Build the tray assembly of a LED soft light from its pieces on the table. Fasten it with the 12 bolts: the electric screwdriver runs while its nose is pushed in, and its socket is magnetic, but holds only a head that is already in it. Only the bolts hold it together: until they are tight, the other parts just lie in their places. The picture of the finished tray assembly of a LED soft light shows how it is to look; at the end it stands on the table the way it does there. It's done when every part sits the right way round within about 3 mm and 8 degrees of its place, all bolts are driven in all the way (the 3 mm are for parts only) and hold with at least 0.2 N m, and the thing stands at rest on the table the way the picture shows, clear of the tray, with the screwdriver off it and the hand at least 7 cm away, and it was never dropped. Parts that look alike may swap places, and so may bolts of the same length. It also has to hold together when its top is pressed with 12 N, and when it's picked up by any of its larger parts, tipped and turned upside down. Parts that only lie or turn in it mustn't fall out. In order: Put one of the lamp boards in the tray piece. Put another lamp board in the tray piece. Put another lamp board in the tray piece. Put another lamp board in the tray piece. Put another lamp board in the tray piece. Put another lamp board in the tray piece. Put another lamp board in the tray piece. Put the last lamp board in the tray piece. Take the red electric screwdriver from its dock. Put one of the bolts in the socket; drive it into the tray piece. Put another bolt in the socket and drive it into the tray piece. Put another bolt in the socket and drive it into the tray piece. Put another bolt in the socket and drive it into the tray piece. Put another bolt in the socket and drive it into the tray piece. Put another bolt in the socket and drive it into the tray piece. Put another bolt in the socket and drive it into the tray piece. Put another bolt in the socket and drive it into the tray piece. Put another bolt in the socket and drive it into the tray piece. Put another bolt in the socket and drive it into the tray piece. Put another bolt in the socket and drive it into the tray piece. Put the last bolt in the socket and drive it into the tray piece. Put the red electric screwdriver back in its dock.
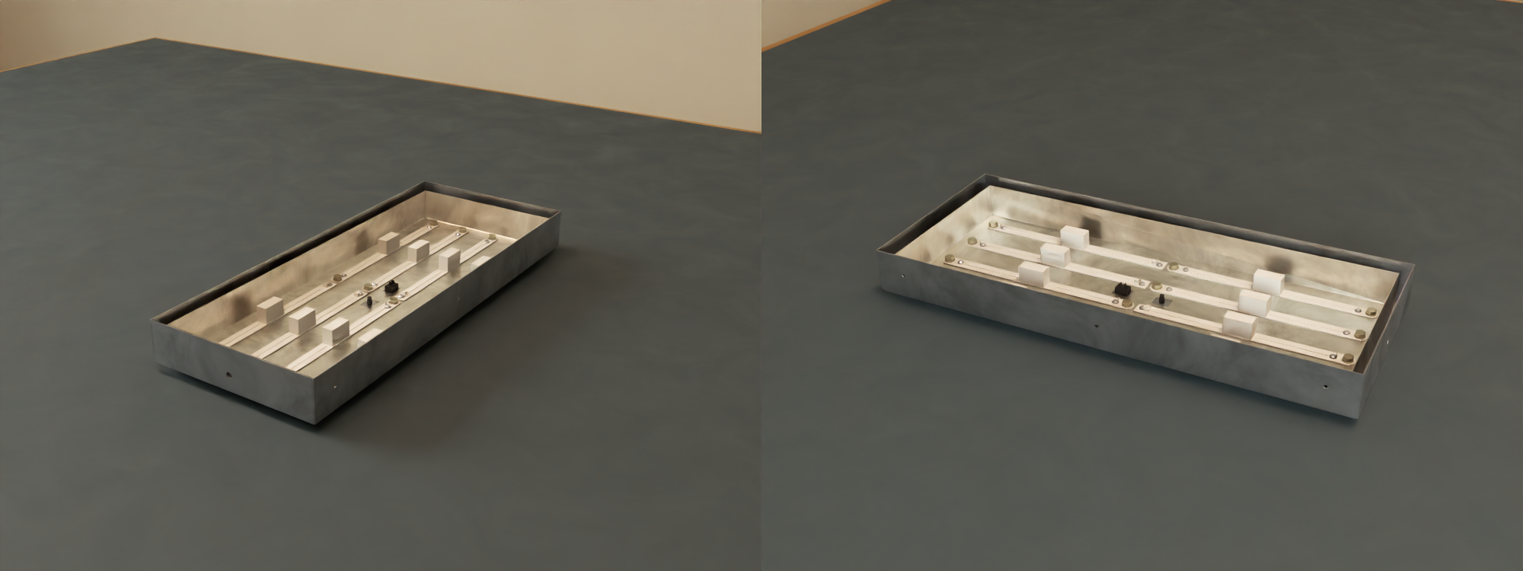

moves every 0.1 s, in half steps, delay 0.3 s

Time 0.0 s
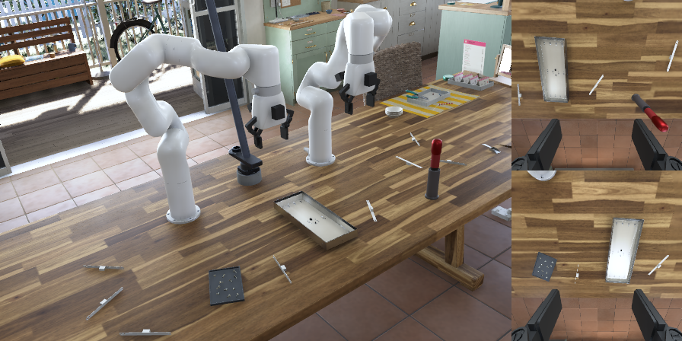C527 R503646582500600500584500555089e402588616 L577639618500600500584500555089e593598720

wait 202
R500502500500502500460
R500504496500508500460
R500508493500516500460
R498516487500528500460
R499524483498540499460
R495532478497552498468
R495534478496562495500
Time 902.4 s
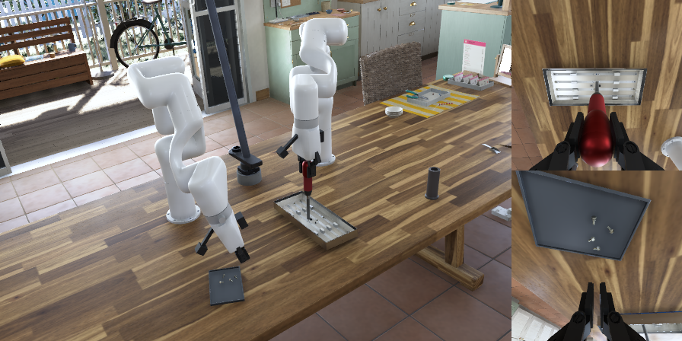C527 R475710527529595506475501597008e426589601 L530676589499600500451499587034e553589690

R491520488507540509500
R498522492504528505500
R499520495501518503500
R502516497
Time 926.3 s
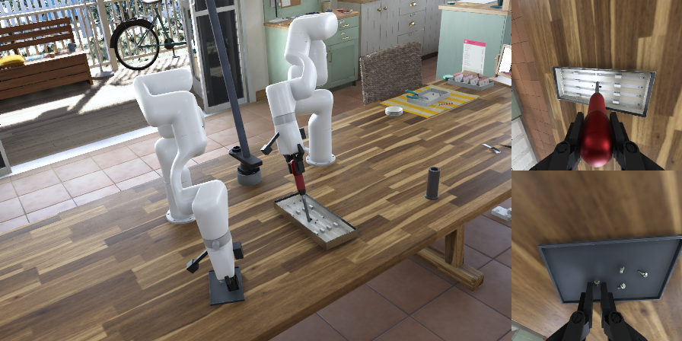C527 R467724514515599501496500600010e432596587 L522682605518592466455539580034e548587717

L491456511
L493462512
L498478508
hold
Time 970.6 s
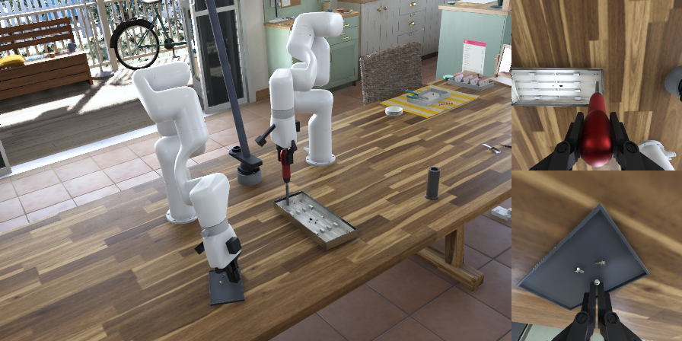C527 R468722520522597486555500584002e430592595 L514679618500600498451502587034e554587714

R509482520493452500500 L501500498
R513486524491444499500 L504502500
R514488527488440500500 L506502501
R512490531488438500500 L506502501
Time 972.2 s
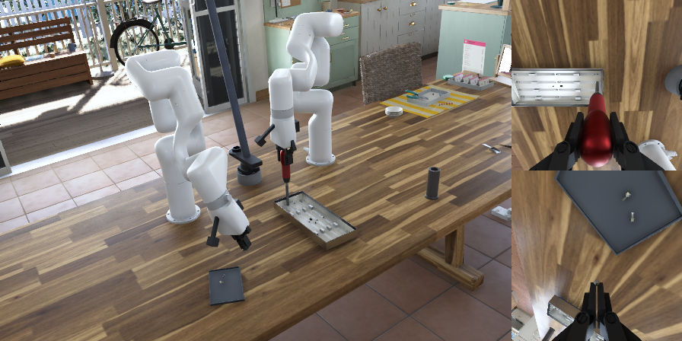C527 R478708542539592497419536546001e421587615 L514679618500600498451502587034e553587714

R520500521479440492500
R519504519477442491500
R519508519476442490500
R519508516476442490500
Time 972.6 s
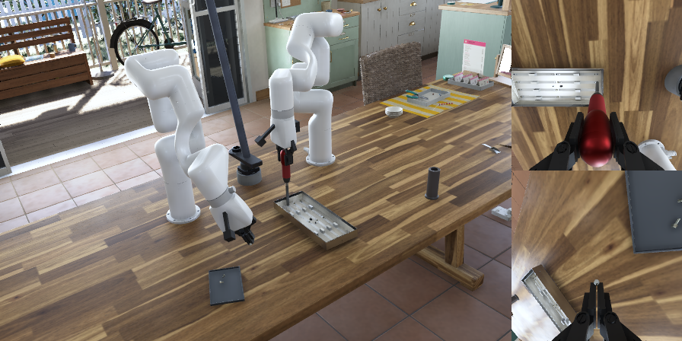C527 R482708547544590502410544500001e420587616 L514679618500600498451501587034e553587713

R520510517476440490500
R523510516475442487500
R523512516475442487500
R522512513473444486500
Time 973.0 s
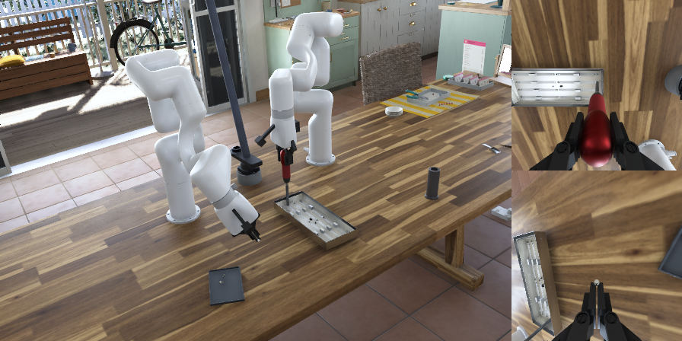C527 R486709551548587506424545454001e422587614 L514679618500600498451501587034e553587713

R525512513472442485500
R525514517472444485500
R526510515470444484500
R523508516470446484500
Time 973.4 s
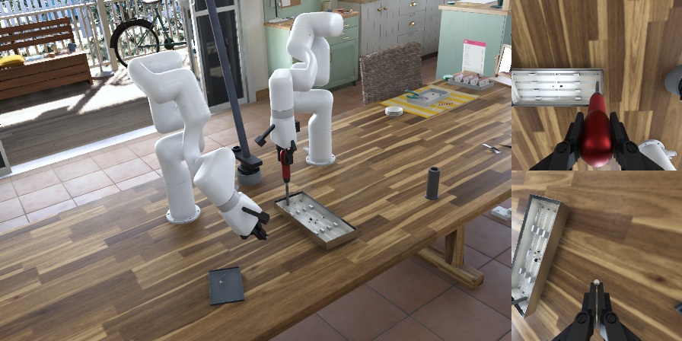C527 R491712554553584511456539419001e425588610 L514679618500600498451501587034e553587713

R523506516471446482500
R519506519473450484500
R514504515474458485500
R511504513479468488500
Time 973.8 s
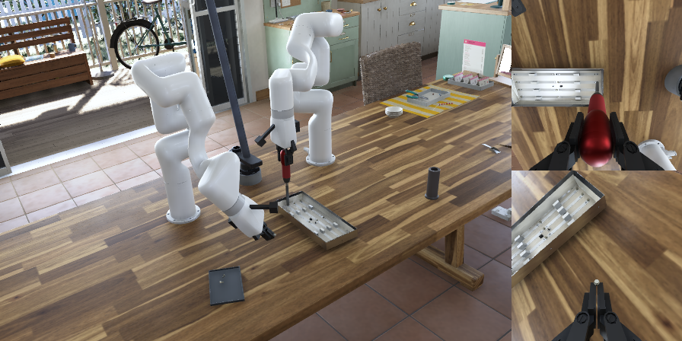C527 R496714557557581516498521402001e427588607 L514679618500600498451501587034e553587713

R505502510486478492500
R503500507491488495500
hold
R500500500500498500500
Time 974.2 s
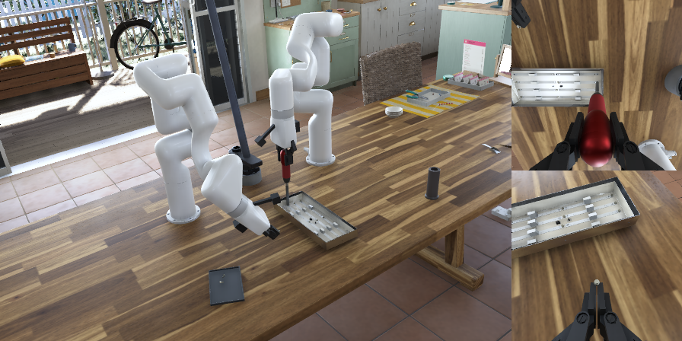C527 R499715561560578520528503404001e429589606 L514679618500600499451501587034e553587713

R500500500
hold
hold
hold
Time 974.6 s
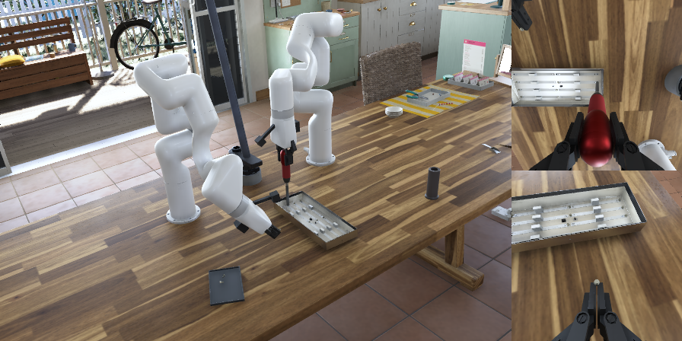C527 R499715561560577520532500405001e429589606 L514679618500600499451501587034e553587713

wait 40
L500502500
L500506500
L500510500
L502510501
L502510501
L502510501
L502510501
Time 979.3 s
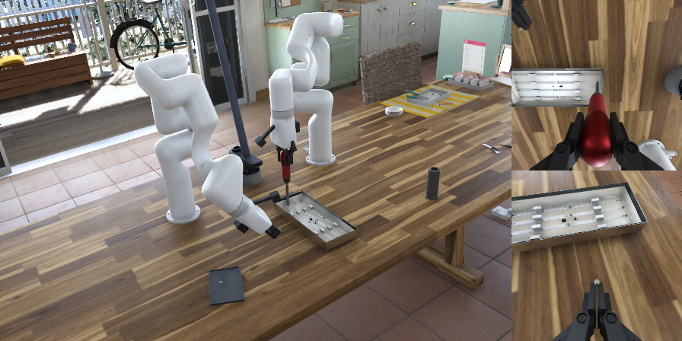C527 R499715561560577520531500405001e429589606 L514679618500600499451501587034e553587713

hold
hold
L501508503
hold
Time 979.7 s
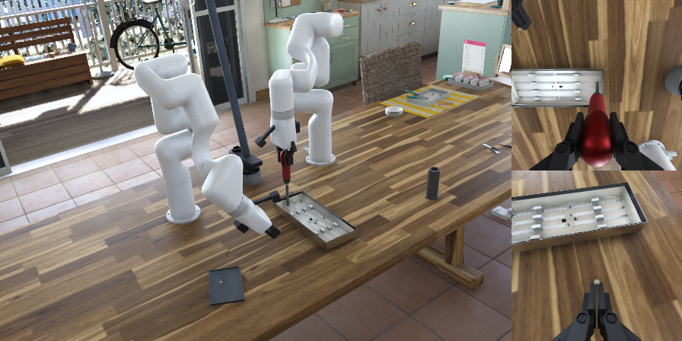C527 R499715561560577520531500405001e429589606 L514679618500600499451501587034e553587713

hold
hold
L502508501
hold
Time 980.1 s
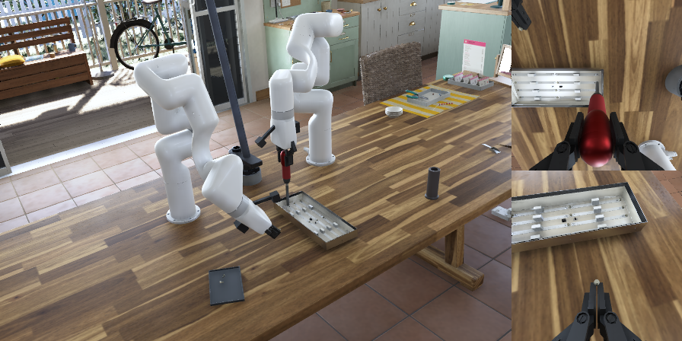C527 R499715561560577520531500405001e429589606 L514679618500600499451501587034e553587713

hold
L502508501
hold
hold
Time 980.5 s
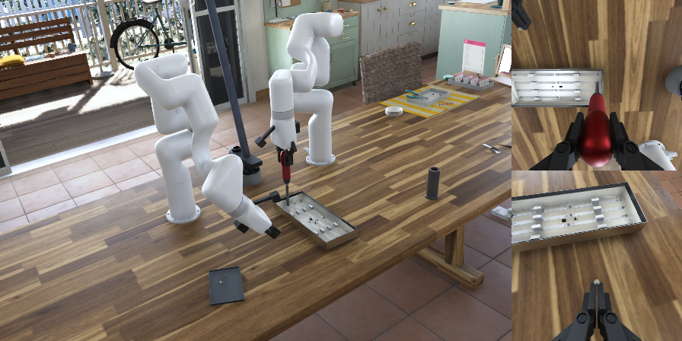C527 R499715561560577520531500405001e429589606 L514679618500600499451501587034e553587713

L502508501
hold
hold
L502508501
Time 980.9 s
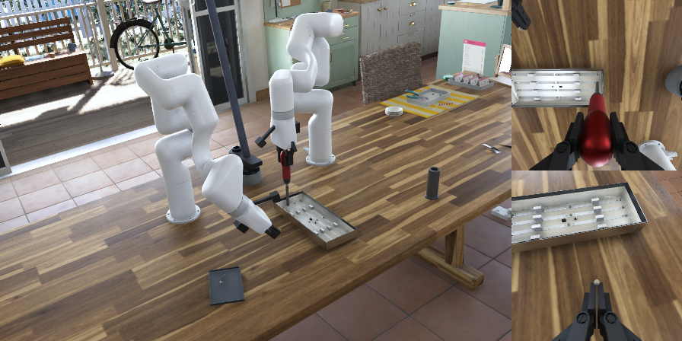C527 R499715561560577520531500405001e429589606 L514680618500600499451501587034e553587713

hold
L502510501
hold
L502508501
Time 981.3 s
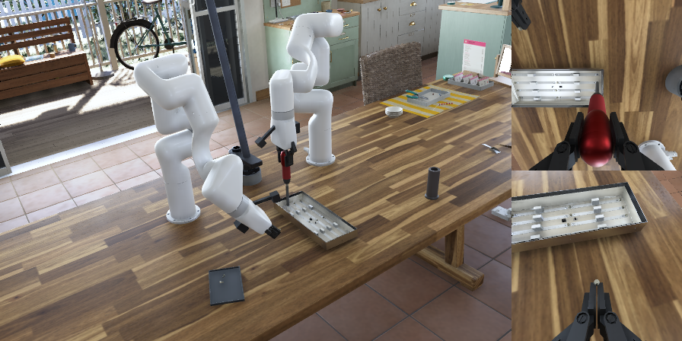C527 R499715561560577520531500405001e429589606 L514680618500600499451501587034e553587713

hold
hold
hold
hold
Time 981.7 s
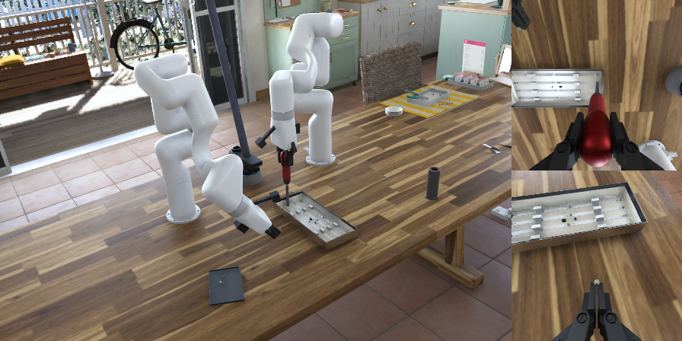C527 R499715561560577520531500405001e429589606 L514680618500600499451501587034e553587713

hold
L502508501
hold
hold
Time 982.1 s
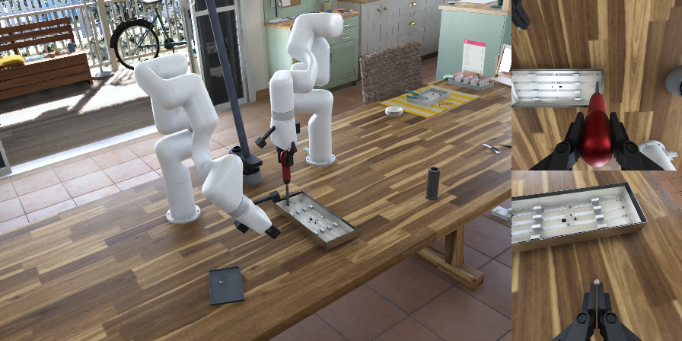C527 R499715561560577520531500405001e429589606 L514680618500600499451501587034e553587713

hold
hold
hold
hold
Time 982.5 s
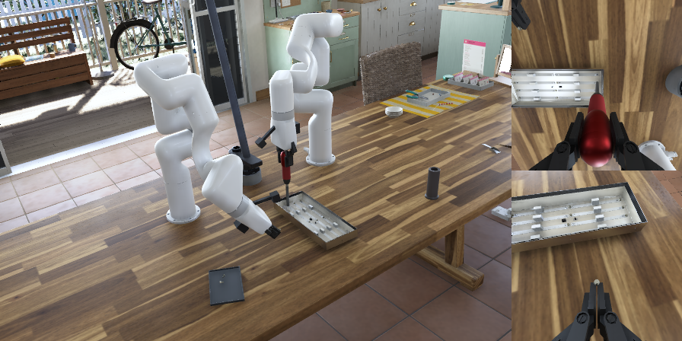C527 R499715561560577520531500405001e429589606 L514680618500600499451501587034e553587713

Le490500505
hold
L501508503
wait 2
L502508501
